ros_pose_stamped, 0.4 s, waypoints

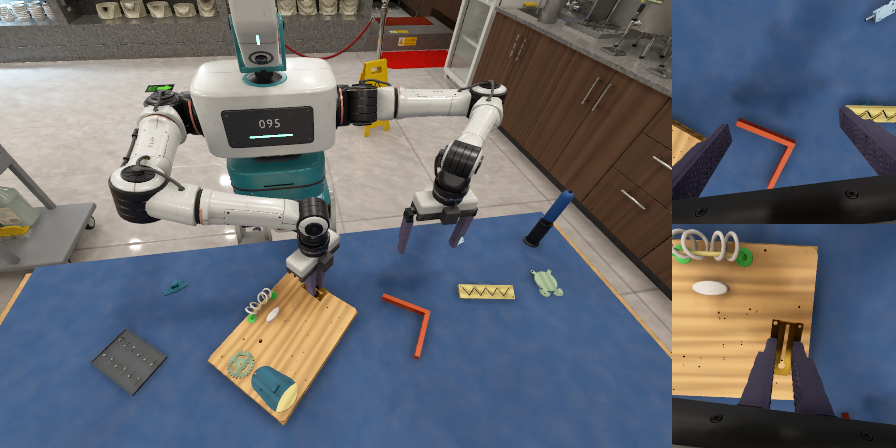R 393 68 87, 0 -1 -100, -66 75 -1, 18. L 369 360 178, 0 0 -100, 1 100 0, 128. Base. Camera 802 39 768, -67 13 -73, 16 99 2
right_pose: {position: {x: 0.3931, y: 0.0678, z: 0.0874}, orientation: {x: 0.356, y: -0.935, z: 0.005, w: 0.003}}
right_gripper: {position: 0.0179}
left_pose: {position: {x: 0.3692, y: 0.3602, z: 0.1781}, orientation: {x: -0.003, y: -1.000, z: -0.001, w: 0.000}}
left_gripper: {position: 0.1280}
base: {forward: 0.0000, left: 0.0000, turn_left: 0.000}

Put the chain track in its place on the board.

right_pose: {position: {x: 0.3954, y: 0.0881, z: 0.0536}, orientation: {x: 0.401, y: -0.916, z: 0.001, w: -0.001}}
right_gripper: {position: 0.0000}
left_pose: {position: {x: 0.3688, y: 0.3605, z: 0.1783}, orientation: {x: -0.007, y: -1.000, z: 0.000, w: 0.000}}
base: {forward: -0.0001, left: 0.0000, turn_left: 0.000}
